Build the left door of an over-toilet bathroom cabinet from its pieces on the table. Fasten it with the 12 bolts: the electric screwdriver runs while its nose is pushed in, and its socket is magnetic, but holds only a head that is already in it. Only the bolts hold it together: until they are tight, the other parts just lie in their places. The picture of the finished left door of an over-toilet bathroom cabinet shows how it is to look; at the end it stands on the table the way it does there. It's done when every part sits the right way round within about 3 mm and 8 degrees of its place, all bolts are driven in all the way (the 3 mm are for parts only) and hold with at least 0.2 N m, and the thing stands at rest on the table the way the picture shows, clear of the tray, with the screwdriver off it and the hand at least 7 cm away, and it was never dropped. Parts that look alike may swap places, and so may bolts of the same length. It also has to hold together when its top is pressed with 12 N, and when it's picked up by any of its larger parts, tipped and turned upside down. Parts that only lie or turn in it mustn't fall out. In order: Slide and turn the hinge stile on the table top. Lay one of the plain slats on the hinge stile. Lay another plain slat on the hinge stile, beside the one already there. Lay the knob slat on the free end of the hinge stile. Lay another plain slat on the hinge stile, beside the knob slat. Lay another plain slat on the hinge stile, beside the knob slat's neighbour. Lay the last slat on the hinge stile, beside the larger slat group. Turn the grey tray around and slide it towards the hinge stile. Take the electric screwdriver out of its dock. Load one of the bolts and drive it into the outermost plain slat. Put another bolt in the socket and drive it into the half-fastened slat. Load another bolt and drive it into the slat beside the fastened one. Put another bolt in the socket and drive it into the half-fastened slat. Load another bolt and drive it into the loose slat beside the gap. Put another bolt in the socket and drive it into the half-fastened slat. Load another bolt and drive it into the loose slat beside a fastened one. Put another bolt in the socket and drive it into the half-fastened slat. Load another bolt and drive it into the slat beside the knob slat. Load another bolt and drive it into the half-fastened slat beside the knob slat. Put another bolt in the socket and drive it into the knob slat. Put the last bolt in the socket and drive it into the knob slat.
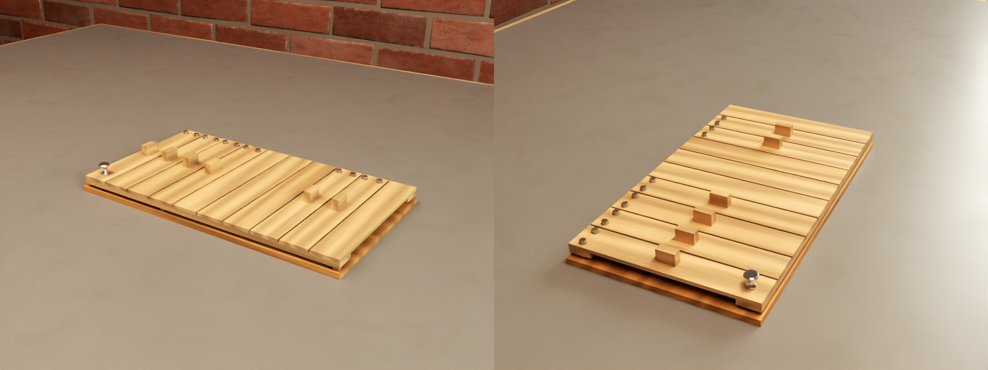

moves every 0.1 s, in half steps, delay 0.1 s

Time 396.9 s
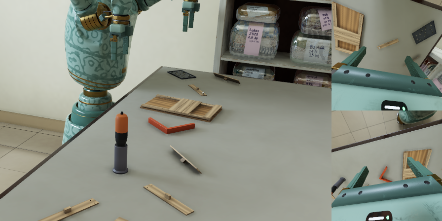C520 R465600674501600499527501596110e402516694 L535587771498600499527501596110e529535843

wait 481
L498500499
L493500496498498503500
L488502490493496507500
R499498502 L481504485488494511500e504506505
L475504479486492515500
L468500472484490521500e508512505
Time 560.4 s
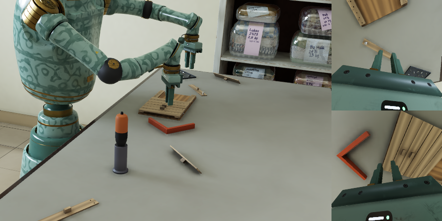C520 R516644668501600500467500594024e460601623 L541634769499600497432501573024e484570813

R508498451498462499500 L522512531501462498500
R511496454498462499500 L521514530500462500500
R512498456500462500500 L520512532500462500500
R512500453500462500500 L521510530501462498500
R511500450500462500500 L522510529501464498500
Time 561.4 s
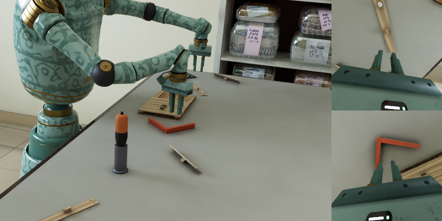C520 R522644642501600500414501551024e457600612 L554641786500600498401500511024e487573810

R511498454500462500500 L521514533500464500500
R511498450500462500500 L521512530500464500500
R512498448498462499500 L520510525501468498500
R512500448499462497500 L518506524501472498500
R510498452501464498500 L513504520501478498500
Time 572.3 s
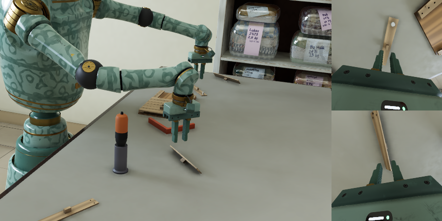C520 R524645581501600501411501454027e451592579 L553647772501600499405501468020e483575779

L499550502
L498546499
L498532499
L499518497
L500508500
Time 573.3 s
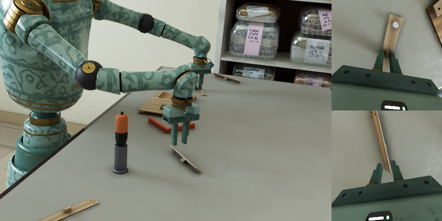C520 R524647581501600501411501454027e451593580 L553660772502600498405501468007e484581775

L498500499
R500500500
hold
L498498499500500500500
hold
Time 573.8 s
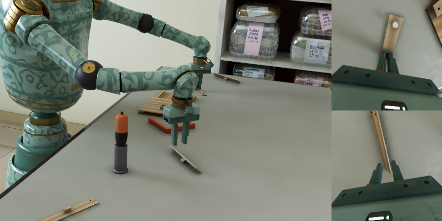C520 R524647581501600501411501454027e451593580 L553660772502600498405501468007e484581775

hold
hold
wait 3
L502486501
L502470501
L499452497500504500500
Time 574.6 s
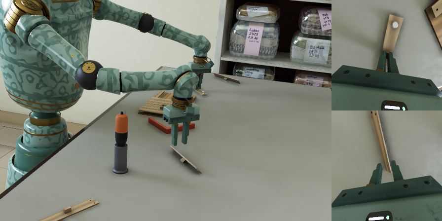C520 R524647581501600501411501454027e451593580 L553657772502600498405501468007e483580776

L497438493500508500500
L493450488500518500500
L487472484500528500500
L484490485499536502500
L484496485499538502500
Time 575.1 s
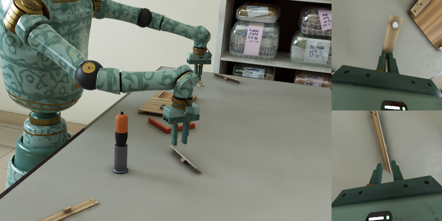C520 R524647581501600501411501454027e451593580 L551647769502600498401502484007e481576781

L484496485500538500500
L485494483500538500500
L485496483500536500500
L484496485500536500500
L481496485500538500500
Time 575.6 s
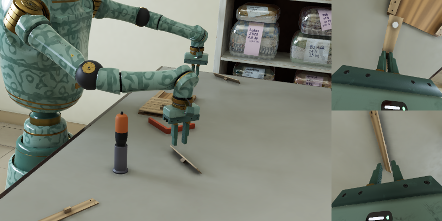C520 R524647581501600501411501454027e451593580 L547647764501600498402502519007e479576784

L480498482499538502500
L482498484499536502500
L483498482500536500500
L483498482500538500500
L483498482500538500500
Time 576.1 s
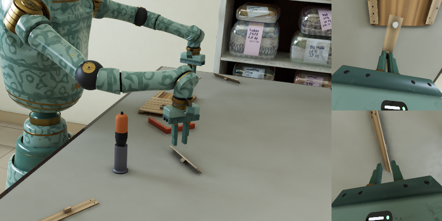C520 R524647581501600501411501454027e451593580 L542646760500600498416501555007e476576787

L483496482500536500500
L483494482500536500500
L485494483499538502500
L487494484499538502500
L485496483500536500500e498492503
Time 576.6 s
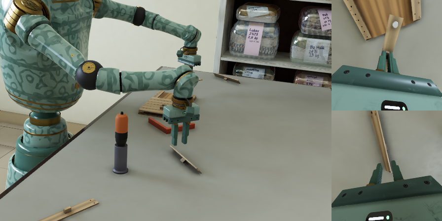C520 R524647581501600501411501454027e451593580 L538645755499600497437502578007e475575788

L483498482500536500500
L485496483500536500500
L485496483500538500500
L485496483500538500500
L482496484500536500500
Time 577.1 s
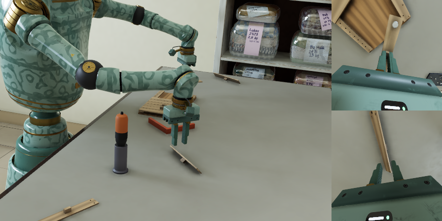C520 R524647581501600501411501454027e451593580 L534645751499600498468502595007e474575789

L482496484500536500500
L483496482499538502500
L484496480499538502500
L484498480500536500500
L485498483500536500500
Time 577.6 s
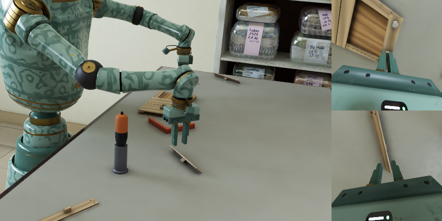C520 R524647581501600501411501454027e451593580 L530644746498600498502502600007e473575789

L485502486500536500500
L486520488500528500500
L487542494500518500500
L492548497500510500500
L498540499
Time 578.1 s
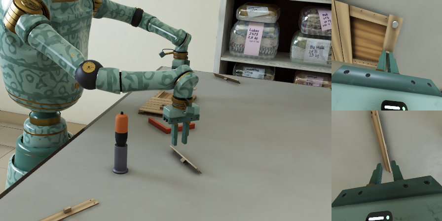C520 R524647581501600501411501454027e451593580 L526651743497600499528502596007e473578789

L501522498
L500508500
hold
hold
hold
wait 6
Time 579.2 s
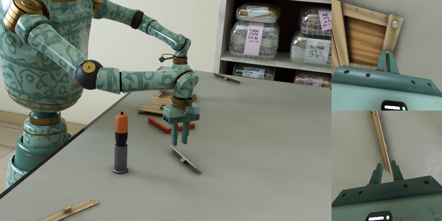C520 R524647581501600501411501454027e451593580 L527654743497600499528502596007e473579788

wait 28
L500500500
L499504497
L501508496
L499508497501500498500
L500506500
L500504500
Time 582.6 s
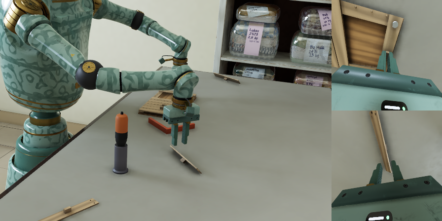C520 R524647581501600501411501454027e451593580 L527656743498600500528501596007e473580787

L500504500
L500504500500498500500
hold
hold
L501502498500502500500
L501502498500504500500
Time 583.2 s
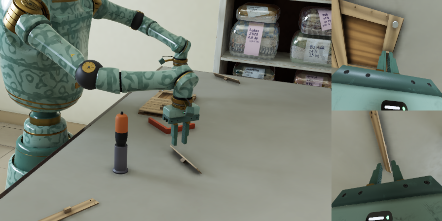C520 R524647581501600501411501454027e451593580 L527656743498600500527501596007e473581787

hold
L498502499
L498502499500500500500
L500500500
L500498500
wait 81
R500504500 L500500500500500500515
R498514499500502500500 L500498500500498500511
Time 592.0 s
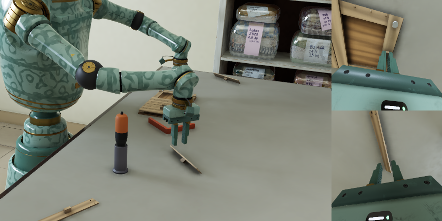C520 R524647581501600501411501454027e451593580 L527656743497600500528501596007e474581787

R498524499 L498498499
R500530500
R500530500 L500494500
R500524500498500499500 L499482502
R500516500 L499470502
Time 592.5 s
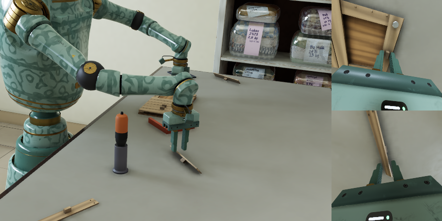C520 R524654581501600501411501455027e452594582 L527655743497600500527501596018e473580787

R498510499 L497462501
R497504501500500500497 L499460502
R499498502 L499464502
R499494502500500500497 L500474500
R498492499 L500486500
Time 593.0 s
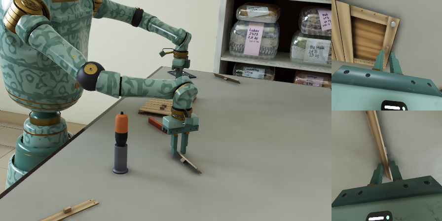C520 R524656581501600501411501455024e452594583 L527647743498600500527501596018e473577789

R498492499500500500497
R500492500
R499494502500500500497
hold
R498498499500500500497
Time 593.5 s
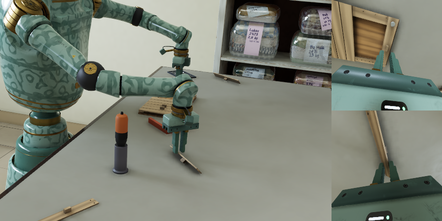C520 R524655581501600501411501455015e451594582 L527645743497600500527501596018e473576789

R500498500
R500498500500500500497
hold
R500500500500500500497
hold
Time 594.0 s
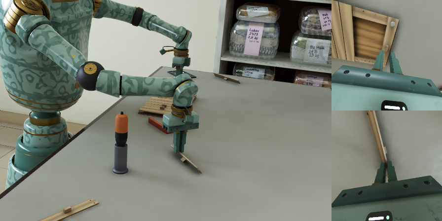C520 R524654581501600501411501455008e451594582 L527645743497600500527501596018e473576789

hold
L500500500
hold
hold
hold
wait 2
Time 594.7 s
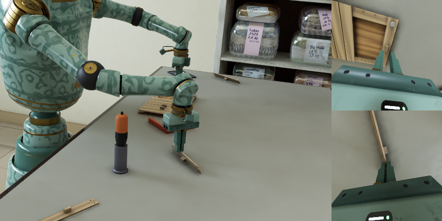C520 R524654581501600501411501455004e452594582 L527645743497600500527501596018e473576789

hold
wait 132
R497504501
R497504501500500500509
R497502501
hold
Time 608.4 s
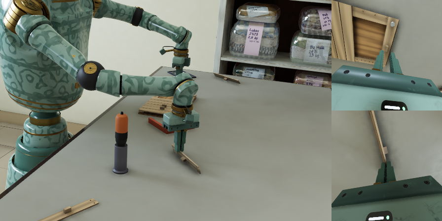C520 R524654581501600501411501455013e451594582 L527645743497600500527501596018e473576789

R500500500
R500504500
R502508501
R502508501
R502504501
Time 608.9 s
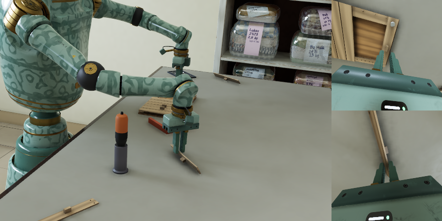C520 R524655581501600501411501455013e452594583 L527645743497600500527501596018e473576789

R502502501
hold
hold
R499500502500500500497
hold
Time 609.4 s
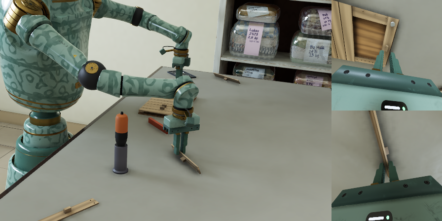C520 R525656581501600501411501455013e452594583 L527645743497600500527501596018e473576789

hold
R500498500500500500497
hold
R498500499500500500497
hold
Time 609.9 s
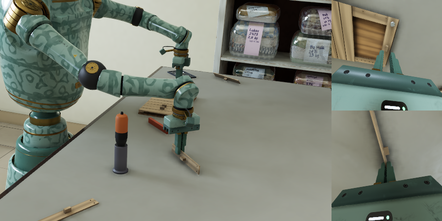C520 R525656582501600501411501455003e452594584 L527645743497600500527501596018e473576789

hold
R500500500500500500507
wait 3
R500498500
hold
hold
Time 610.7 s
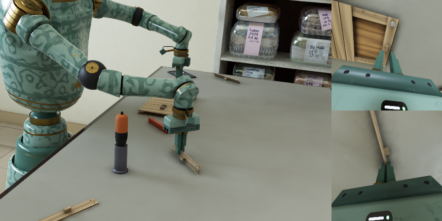C520 R525656581501600501411501455003e452594584 L527645743497600500527501596018e473576789

hold
R497498501
hold
hold
hold
R500498500
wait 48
R500492500500500500490 L498498496499498502506
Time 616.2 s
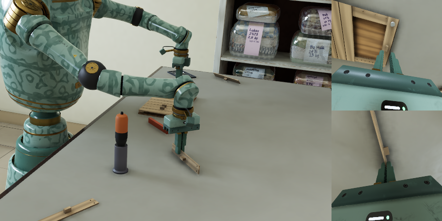C520 R525656582501600501411501455003e452594583 L527645743497600500527501596018e473576789

R500476500 L496496488497496505500
R501460503501504498500 L495494478495490511500
R497448508505508496500 L493494467493486514500
R497450515510514495500 L491494458491482518500
R495464526515522491500 L491490451489478521500
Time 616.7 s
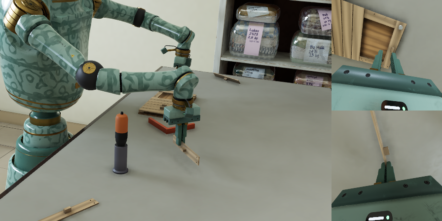C520 R525646583504600504408505460003e450593580 L525644736487599494517509598024e477577785

R494478532519528489500 L489490447488476526500
R494484532520528487500 L488488445488476526500
R495484533520528487500 L487488444488476526500
R497484534522530488500 L488490445488476526500
R499482535522530488500 L490490446488476526500
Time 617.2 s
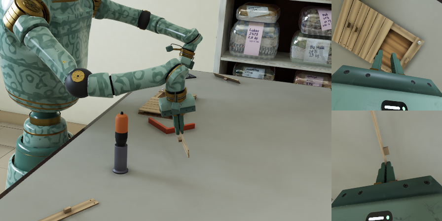C520 R524641591517597517403520485003e444598575 L522641723469593480494519598024e482578779

R498482532520528487500 L489490443488474526500
R496482531520528487500 L489490443486474525500
R496480531520530487500 L491488444486476525500
R498480532520530487500 L490486446486476525500
R500480533520528487500 L491484444488476526500
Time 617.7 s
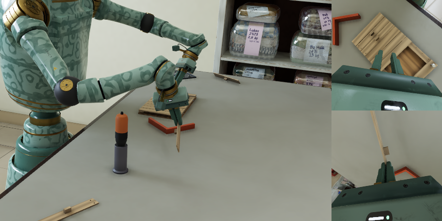C520 R524636600537588529407532520003e435606572 L520638706454579459464525590024e487581770

R499482531519528486500 L493484445488476526500
R498482529519528486500 L496486445488474526500
R498480529521528485500 L496488445486474525500
R498478529521528485500 L496488445486476525500
R496480528520530487500 L494488443486476525500
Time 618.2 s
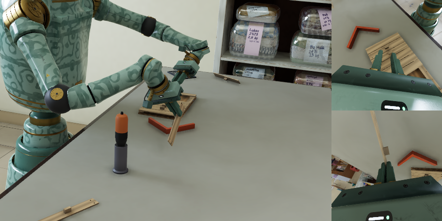C520 R523631608554578532419537546003e429611573 L518635692449563442441523577024e489583765

R496482528520530487500 L493486441488474526500e495530485
R496480528519528486500 L495488442488474526500e489542483
R496480528519528486500 L496488445486476525500e485548483
R497480527519530486500 L496486447486476525500e482548484
R497480527520530487500 L494484446488474526500e478548483
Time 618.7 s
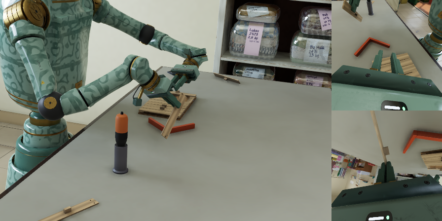C520 R522626615571565528440535572003e422619578 L517631676451544425421514559024e487592760

R495478526520528487500 L497486446488474526500e476550482
R495480526519528486500 L497486446486474525500
R497482527519530486500 L498486444486476525500
R497478527519530486500 L500482445488476526500e482530484
R494478527520530487500 L500482445488474526500e474538478
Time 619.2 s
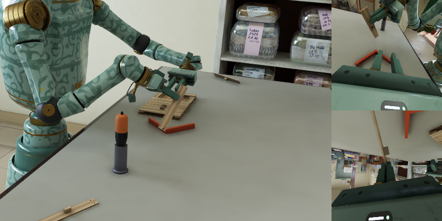C520 R522621622584551517466525591003e417628591 L517627661462524411408498539024e482603756

R493480529520530487500 L499484447486474525500
R493480529519530486500 L498486448486474525500
R492480526519528486500 L501488448488474526500
R493482522518526488500 L501488451489476524500
R494484517517524489500 L501488458490480520500
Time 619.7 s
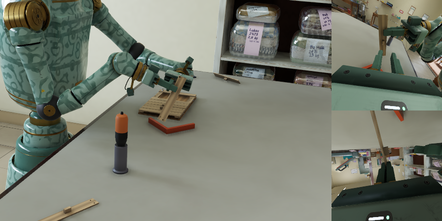C520 R520615630593537500497508600003e410634615 L517623646482505402404476516024e475613750

R495486516514522490500 L500490467492482516500
R497490512510516492500e491502535 L500494474493486514500
R497494508506510494500 L499496483495490508500
hold
hold
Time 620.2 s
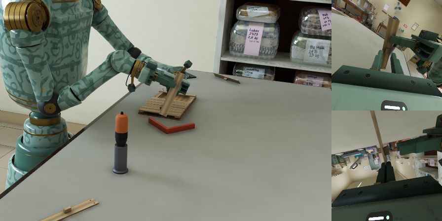C520 R519613632595531491510500600003e408634623 L518621640493499400406467507024e472617748

hold
hold
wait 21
L499500494
L496502481503498499500
L495504468503496499500
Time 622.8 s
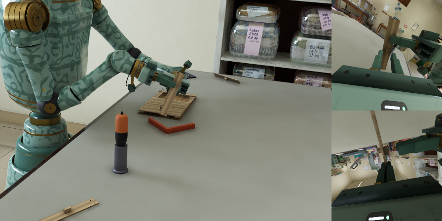C520 R519613632594531491510500600003e408634623 L518621639493499400406467507024e472617747

L494502465
L494500470
L497500483
L499500494
hold
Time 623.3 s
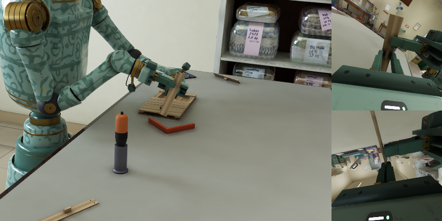C520 R519613632594531491509500600003e408634623 L517622632494500400406467505024e473617743

L500498500501500498500
L498498499501500498476
hold
hold
hold
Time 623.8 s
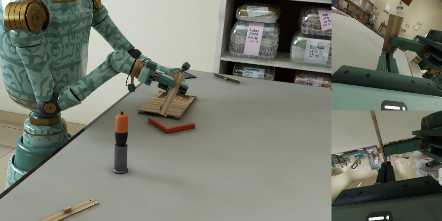C520 R519613632594531491509500600003e408634623 L517622632494500400405468505007e473617743

hold
hold
hold
hold
hold
hold
hold
hold
hold
hold
hold
hold
hold
hold
hold
hold
hold
hold
hold
hold
hold
hold
hold
hold
hold
hold
hold
hold
hold
hold
hold
hold
hold
hold
hold
hold
R500500500500502500500
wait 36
R500500500500500500520
hold
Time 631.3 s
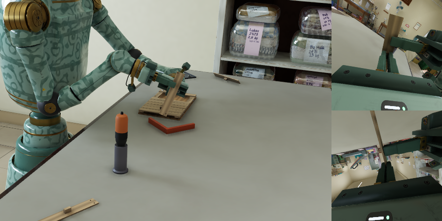C520 R519613632594532491510500599003e408634624 L517622632494500400405468505007e473617743

R496496499
R481490500e491502496
R463486498
R447486489501496503500
R442492476504494505500
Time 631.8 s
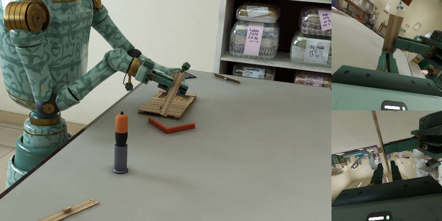C520 R514611632594532491510500600023e403635623 L517622632494500400405468505007e473617743

R441506452506488509503
R442520431507484512500 L499500504
R444524421508482513495e452498397 L501500517
R447522417508482513500 L501500532502504497500
R445520416508480513500 L498502539505510489500
